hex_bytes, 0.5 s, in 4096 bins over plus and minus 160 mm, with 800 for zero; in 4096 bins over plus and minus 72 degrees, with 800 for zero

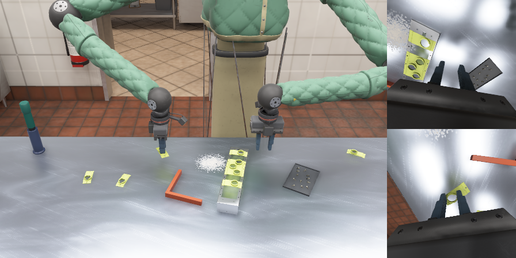R -120 805 1062, 1 100 -1, 1 -1 -100, 25. L 256 777 1030, -1 100 -1, 100 1 -2, 33. Base. Camera 877, 0 56 83, 100 0 0

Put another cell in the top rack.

C23B9671B7FC8005ECD2E960CFD7BB804803982A97800800800
